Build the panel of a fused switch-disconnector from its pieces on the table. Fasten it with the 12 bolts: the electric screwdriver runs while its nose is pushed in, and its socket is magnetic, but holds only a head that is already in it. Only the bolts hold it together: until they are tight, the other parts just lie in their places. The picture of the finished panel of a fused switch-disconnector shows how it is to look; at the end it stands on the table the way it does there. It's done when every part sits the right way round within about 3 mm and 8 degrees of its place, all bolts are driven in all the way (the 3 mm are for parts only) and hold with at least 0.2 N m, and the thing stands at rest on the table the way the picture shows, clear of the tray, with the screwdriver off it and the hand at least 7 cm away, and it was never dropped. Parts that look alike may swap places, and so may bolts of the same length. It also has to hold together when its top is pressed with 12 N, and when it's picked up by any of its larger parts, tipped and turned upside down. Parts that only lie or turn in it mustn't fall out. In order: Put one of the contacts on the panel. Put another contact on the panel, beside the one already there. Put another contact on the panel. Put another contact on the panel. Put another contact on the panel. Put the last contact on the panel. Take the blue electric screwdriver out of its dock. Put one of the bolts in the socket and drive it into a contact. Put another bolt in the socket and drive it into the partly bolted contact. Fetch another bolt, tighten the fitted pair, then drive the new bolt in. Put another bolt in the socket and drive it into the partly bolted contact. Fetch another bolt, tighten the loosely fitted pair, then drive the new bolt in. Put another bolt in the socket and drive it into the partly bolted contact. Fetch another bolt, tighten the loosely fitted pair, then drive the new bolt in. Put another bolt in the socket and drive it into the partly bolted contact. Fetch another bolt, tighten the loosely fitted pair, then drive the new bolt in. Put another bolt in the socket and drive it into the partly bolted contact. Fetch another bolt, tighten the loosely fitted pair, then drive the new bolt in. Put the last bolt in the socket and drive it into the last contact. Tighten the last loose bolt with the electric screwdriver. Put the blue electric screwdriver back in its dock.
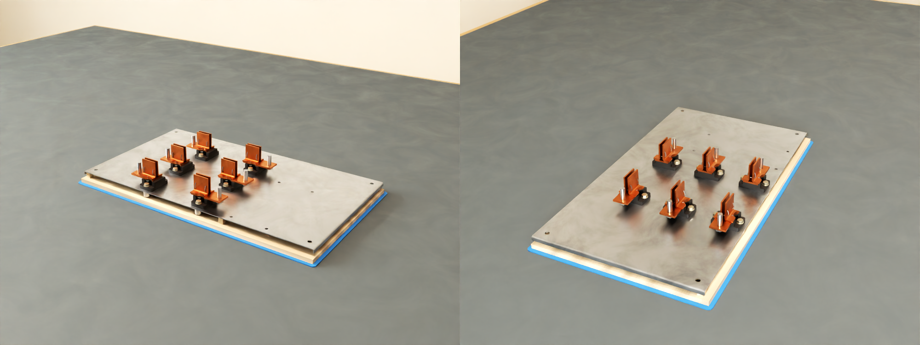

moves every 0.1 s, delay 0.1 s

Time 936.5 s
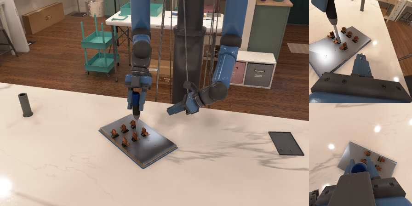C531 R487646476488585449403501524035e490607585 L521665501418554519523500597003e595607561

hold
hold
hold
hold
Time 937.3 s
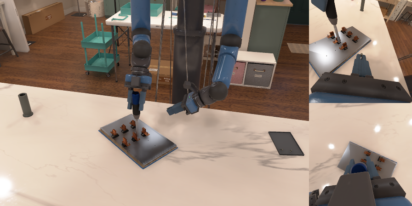C531 R487645476488585449403501524035e490607585 L521665501418554519523500597003e595607561

R507470504
R517470510
R528472517
R533474521
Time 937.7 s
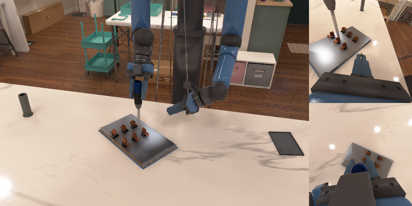C531 R491633478488585449403501524035e490607584 L521665501418554520523500597003e595607561

R536475523
R536476524
R535477524
R531482521
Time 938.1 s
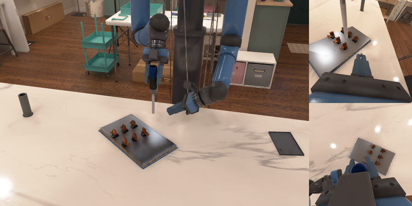C531 R506622488488585449403501524035e490607586 L521665501418554519523500597003e595607560

R526489518
R519495513
R513500509
R507501505
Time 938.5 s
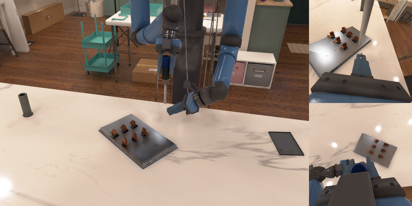C531 R517617496488585449403501524035e490607586 L521665501418554519523500597003e595607561

hold
hold
hold
hold
hold
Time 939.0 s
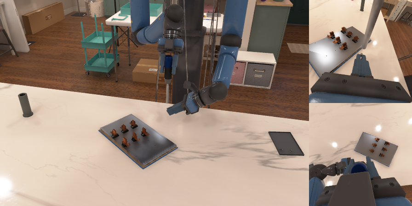C531 R519617497488585449403501524035e490607586 L521665501418554519523500597003e595607561

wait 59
R501503501
R501509500
R501512500
R501510500
